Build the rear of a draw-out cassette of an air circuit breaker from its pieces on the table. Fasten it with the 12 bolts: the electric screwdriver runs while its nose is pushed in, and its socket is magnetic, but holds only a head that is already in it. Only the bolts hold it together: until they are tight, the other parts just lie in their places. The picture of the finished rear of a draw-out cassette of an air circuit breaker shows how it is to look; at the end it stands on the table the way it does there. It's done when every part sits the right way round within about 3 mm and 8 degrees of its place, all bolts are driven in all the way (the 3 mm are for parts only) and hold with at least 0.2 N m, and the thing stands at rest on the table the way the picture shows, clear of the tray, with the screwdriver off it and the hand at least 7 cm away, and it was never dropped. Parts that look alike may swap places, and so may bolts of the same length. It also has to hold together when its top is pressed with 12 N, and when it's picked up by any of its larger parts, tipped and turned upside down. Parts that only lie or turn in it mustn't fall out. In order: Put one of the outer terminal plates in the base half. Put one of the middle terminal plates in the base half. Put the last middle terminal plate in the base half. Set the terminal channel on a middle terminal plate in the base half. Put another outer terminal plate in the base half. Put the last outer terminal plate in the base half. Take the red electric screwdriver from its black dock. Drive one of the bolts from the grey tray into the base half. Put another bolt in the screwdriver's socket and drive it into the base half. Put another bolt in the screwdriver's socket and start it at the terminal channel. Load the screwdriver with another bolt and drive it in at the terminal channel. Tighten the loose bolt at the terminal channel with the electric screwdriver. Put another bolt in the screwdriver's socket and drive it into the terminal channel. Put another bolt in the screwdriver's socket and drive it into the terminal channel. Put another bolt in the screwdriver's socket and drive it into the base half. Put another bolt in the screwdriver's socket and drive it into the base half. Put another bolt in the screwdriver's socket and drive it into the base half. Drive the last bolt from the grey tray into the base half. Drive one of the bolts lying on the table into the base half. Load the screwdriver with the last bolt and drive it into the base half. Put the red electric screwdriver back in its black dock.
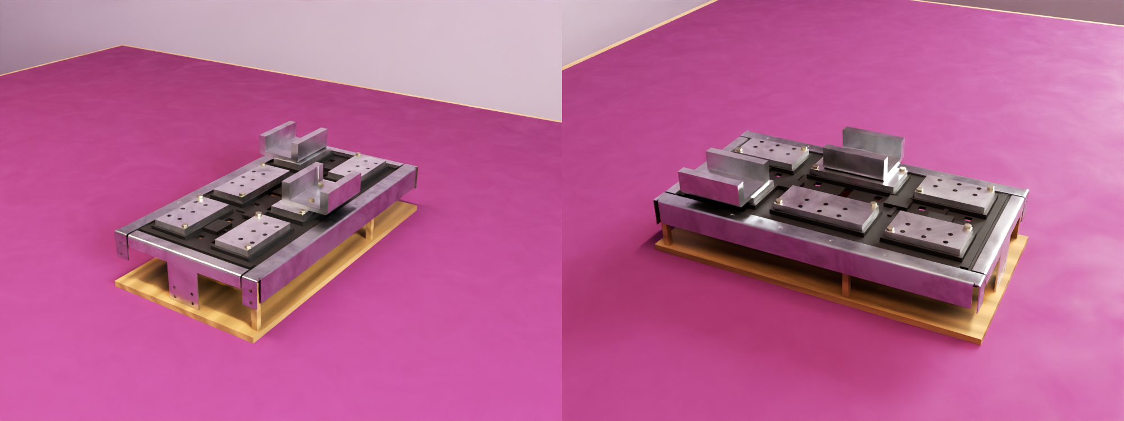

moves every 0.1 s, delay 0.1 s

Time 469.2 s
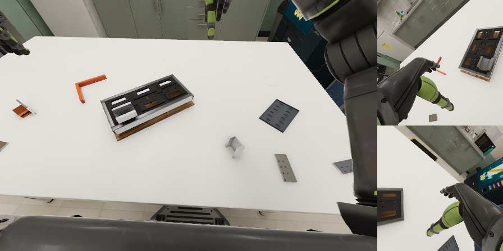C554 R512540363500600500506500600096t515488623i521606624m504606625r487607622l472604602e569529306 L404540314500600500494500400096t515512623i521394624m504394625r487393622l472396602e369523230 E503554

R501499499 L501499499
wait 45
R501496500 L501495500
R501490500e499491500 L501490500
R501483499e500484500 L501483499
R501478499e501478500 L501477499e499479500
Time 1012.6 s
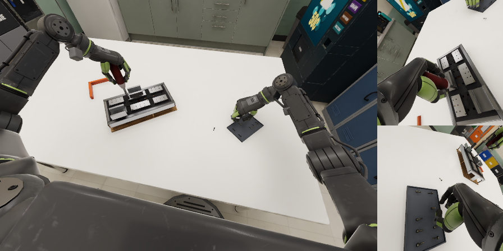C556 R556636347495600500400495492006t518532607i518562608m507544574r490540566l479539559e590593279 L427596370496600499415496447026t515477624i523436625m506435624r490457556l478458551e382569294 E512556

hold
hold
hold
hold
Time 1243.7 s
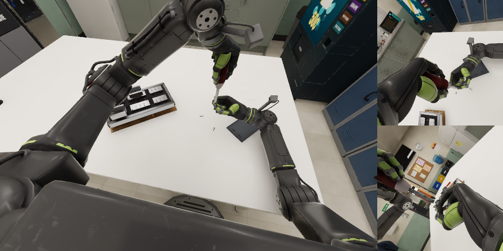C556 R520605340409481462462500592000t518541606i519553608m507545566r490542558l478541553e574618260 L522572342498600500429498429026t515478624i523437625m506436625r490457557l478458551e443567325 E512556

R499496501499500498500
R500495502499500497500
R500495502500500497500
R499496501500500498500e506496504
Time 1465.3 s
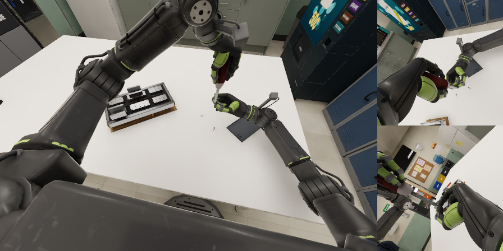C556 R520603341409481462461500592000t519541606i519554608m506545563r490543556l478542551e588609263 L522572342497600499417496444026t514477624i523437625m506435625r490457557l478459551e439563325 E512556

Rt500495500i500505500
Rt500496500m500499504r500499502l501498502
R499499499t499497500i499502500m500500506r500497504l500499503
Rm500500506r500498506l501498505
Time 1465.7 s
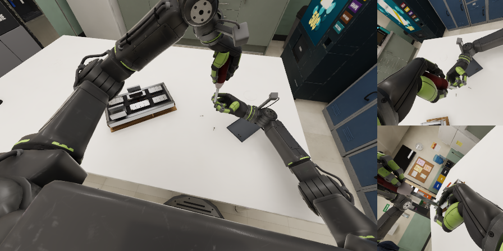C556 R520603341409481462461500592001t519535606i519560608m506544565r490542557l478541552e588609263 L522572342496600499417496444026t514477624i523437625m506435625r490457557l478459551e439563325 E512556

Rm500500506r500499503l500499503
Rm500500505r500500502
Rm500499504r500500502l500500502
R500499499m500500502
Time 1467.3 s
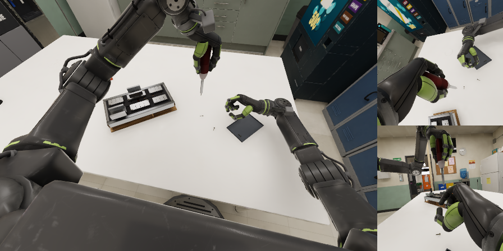C556 R536615339419546464441435549000t518536606i519558608m507543573r490541565l479539558e587602272 L508572355496600499417496445026t514477624i523437625m506435625r490457557l478459551e430563324 E512556

R515513488538476485500 L462507530
R514514487535473484500m500500501 L463507530500501500500t501485496
R512515488532470483500 L463508529
R510514489530468482500 L462508529
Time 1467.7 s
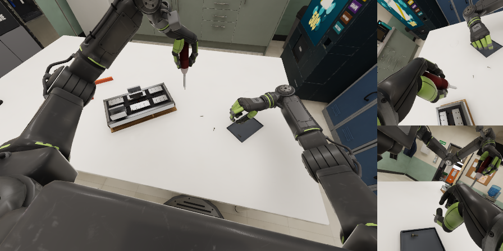C556 R544624334446580473420441487002t518535606i519559608m506543574r490540566l479539560e587594280 L492577368496600498416496446026t514477624i523437625m506435625r490457557l478459551e420565321 E512556

R508515489526466480500e503483511 L462509529t501485497
R509517490522466479500e507478511 L463510530
R509516491517470482500e505479509 L464512529501501500500
R507513493512475485500e502482507 L465514528
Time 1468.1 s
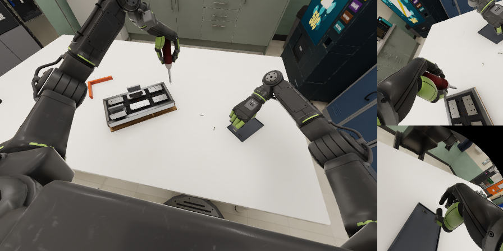C556 R549631331483598489429480432002t518534606i519559608m506543575r490540566l479539560e589585284 L476581382497600498416496446026t514477624i523437625m506435625r490457557l478459551e415565319 E512556

R504509494507484490500 L470517524
R502505496503493495500 L475516520500500500500
R501501498501498499500 L483511513
R500500499 L491507506
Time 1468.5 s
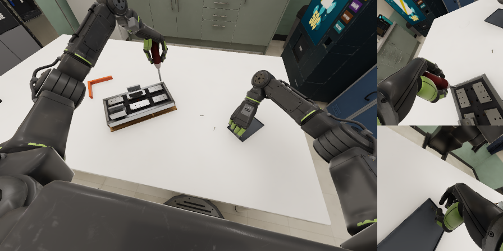C556 R551634329497600496443495418002t518534606i519559608m506543575r490540566l479539560e591580286 L463588392497600498416497447026t514477624i523437625m506435625r490457557l478459551e414566319 E512556

R500499499500500500500 L496503502
R500499498
L500498499
hold
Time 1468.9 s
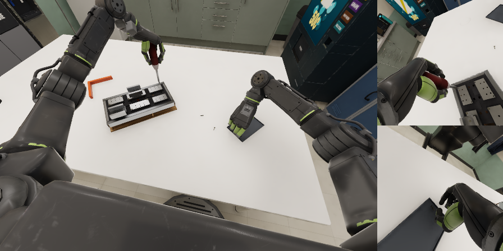C556 R551635329497600496443495418002t518534606i519559608m506543575r490540566l479539560e590580286 L461590394497600499416497447026t514477624i523437625m506435625r490457557l478459551e414566319 E512556

R501499499 L501498498
hold
hold
hold
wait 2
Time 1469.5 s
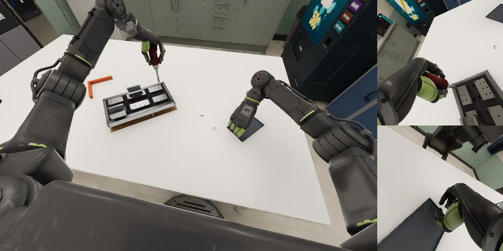C556 R551635329497600496443495418002t518534606i519559608m506543575r490540566l479539560e590580286 L461590394497600499416497447026t514477624i523437625m506435625r490457557l478459551e414566319 E512556

hold
hold
hold
hold
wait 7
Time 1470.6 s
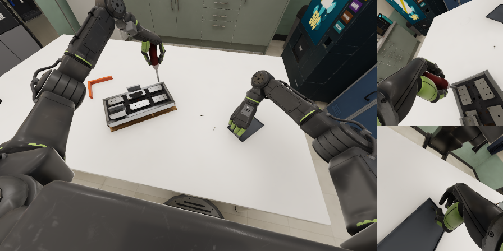C556 R551635329497600496443495418002t518534606i519559608m506543575r490540566l479539560e590580286 L461590394497600499416497447026t514477624i523437625m506435625r490457557l478459551e414566319 E512556

hold
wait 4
Lt502485497
hold
hold
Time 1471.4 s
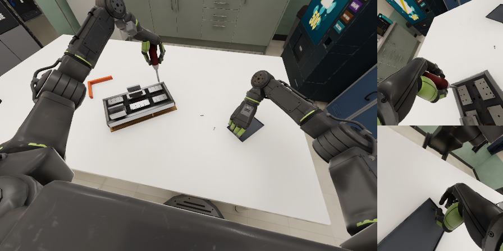C556 R551635329497600496443495418002t518534606i519559608m506543575r490540566l479539560e590580286 L461590394497600499416497447026t514477624i523437625m506435625r490457557l478459551e414566319 E512556

hold
Lt501485497
hold
hold
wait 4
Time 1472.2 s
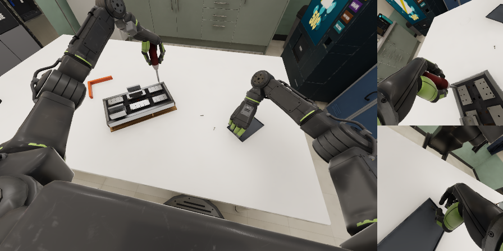C556 R551635329497600496443495418002t518534606i519559608m506543575r490540566l479539560e590580286 L461590394497600499416497447026t514477624i523437625m506435625r490457557l478459551e414566319 E512556

L501498499
L501500499
L501502499
L500503499m500507498
L500502499
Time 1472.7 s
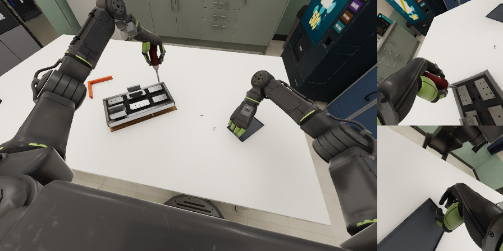C556 R551635329497600496443495418002t518534606i519559608m506543575r490540566l479539560e590580286 L461591394497600499416497447026t514477624i523437625m506435625r490457556l478459551e414567318 E512556

L501501498
L501501498e500498500
L501502498i499507497
L501498499
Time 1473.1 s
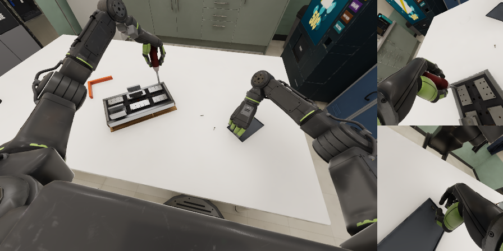C556 R551635329497600496443495418002t518534606i519559608m506543575r490540566l479539560e590581286 L461593394497600499416497447026t514477624i523437625m506435625r490457556l478459551e414567318 E512556

L500497499
Li499507498
hold
hold
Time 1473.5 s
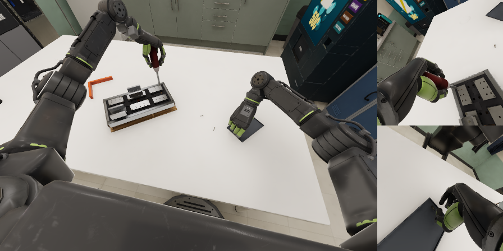C556 R551635329497600496443495418002t518534606i519559608m506543575r490540566l479539560e590581286 L461593394497600498416496447026t514477624i524437625m506435625r490457556l478459551e414567318 E512556

Lm500507497
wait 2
L501498498
hold
L501499497
L501499498
L501500499
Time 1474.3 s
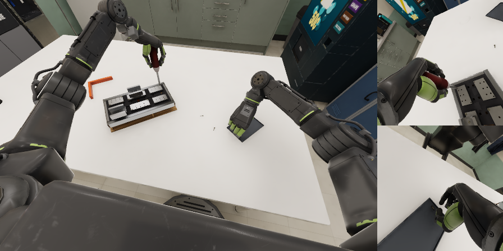C556 R551635329497600496443495418002t518534606i519559608m506543575r490540566l479539560e590581286 L461593394497600499416497447026t514477624i524437625m506435625r490457556l478459551e414567318 E512556

L501500500
L500499500t500485496
L499499499
hold
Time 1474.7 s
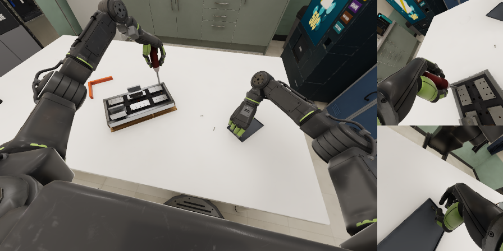C556 R551635330497600496443495418002t518534606i519559608m506543575r490540566l479539560e590581286 L461593394497600498416496446026t514477624i524437625m506435625r490457556l478459551e414567319 E512556

L499499498
L500498497
L501498497
L502498498
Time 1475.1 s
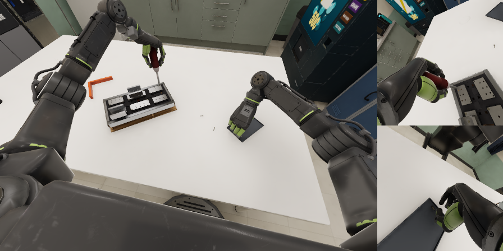C556 R551635330497600496443495418002t518534606i519559608m506543575r490540566l479539560e590581286 L461594394497600498416497447026t514477624i524437625m506435625r490457556l478459551e413568318 E512556

L502498499t501485497
hold
L501498499
L500498499
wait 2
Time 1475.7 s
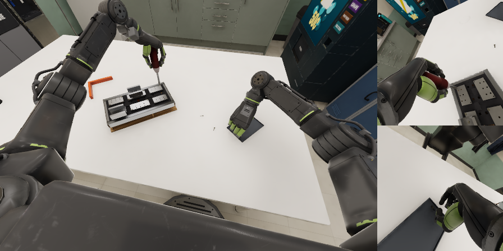C556 R551635329497600496443495418002t518534606i519559608m506543575r490540566l479539560e590581286 L461594394497600499416496447026t514477624i524437625m506435625r490457556l478459551e414568318 E512556

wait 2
Le516516503
hold
L501501498
L501499499
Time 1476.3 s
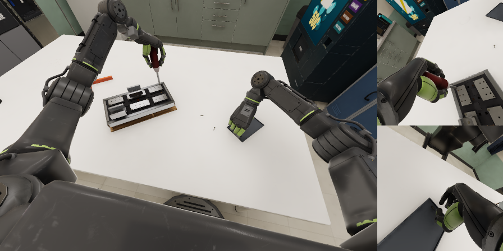C556 R551635329497600496443495418002t518534606i519559608m506543575r490540566l479539560e590581286 L461594394497600498416497447026t514477624i524437625m506435625r490457556l478459551e417572318 E512556

L501500499
hold
L501499499
hold
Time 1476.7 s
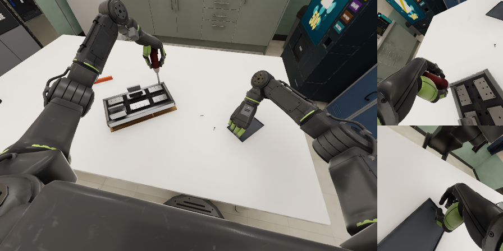C556 R551635329497600496443495418002t518534606i519559608m506543575r490540566l479539560e590580286 L461595394497600498416496447026t514477624i524437625m506435625r490457556l478459551e417572318 E512556

hold
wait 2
Lt501480495i499509497m500510496
L500500498t502474492i498512496m500512495
L500503498
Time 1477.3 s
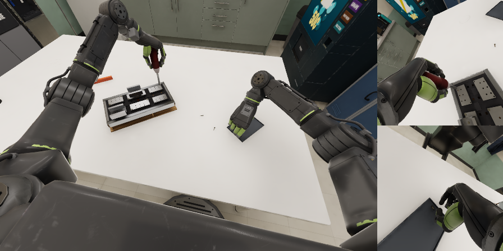C556 R551635329497600496443495418002t518534606i519559608m506543575r490540566l479539560e590581286 L461595394497600498416496447026t514477624i524438625m506435625r490457556l478459551e417572318 E512556

L500505499t502472492i498513496m499514495
L501506499
hold
L500505499t502471491i497512496
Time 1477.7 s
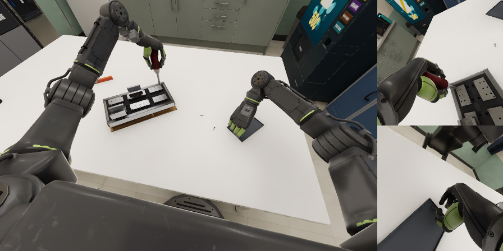C556 R551635330497600496443495418002t518534606i519559608m506543575r490540566l479539560e590581287 L461596394497600499416497447025t514477624i525439625m506436625r490457556l478459551e417573319 E512556

L500506499
hold
hold
L499506499
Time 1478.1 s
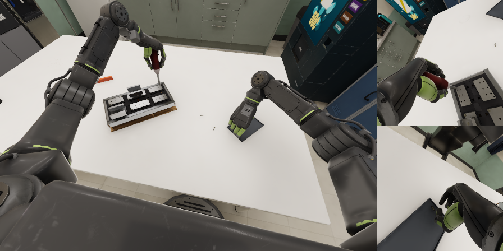C556 R551635330497600496443495418002t518534606i519559608m506543575r490540566l479539560e590581287 L462596394497600499416497446025t514477624i524439625m506436625r490457556l478459551e417573319 E512556

hold
hold
hold
L500506499
